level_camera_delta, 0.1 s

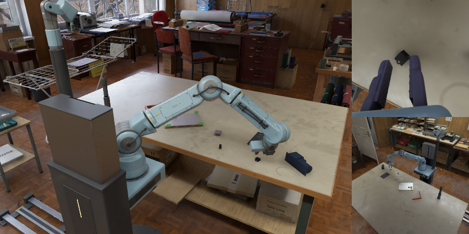R 392 731 1100, -4 84 55, 100 0 6, 27. Base. Camera 1543, -1 44 90, 100 2 0

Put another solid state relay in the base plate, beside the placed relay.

R500499500491515500497
